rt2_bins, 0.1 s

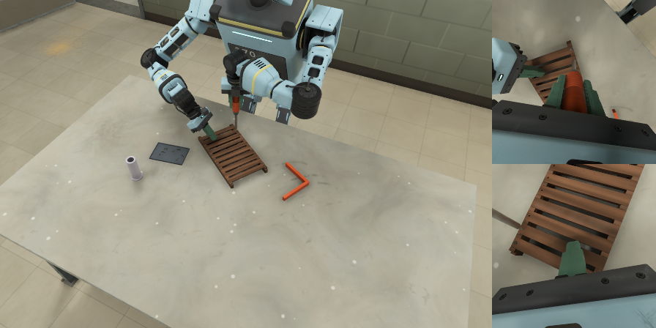R 402 -65 41, 1 61 -79, 100 -1 0, 0. L 311 2 177, -1 -2 -100, -41 91 -2, 29. Base. Camera 1301 524 1118, -58 -28 -76, -43 90 0

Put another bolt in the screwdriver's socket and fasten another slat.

0 128 128 128 128 128 128 254 128 128 128 128 128 128 255 128 128 128
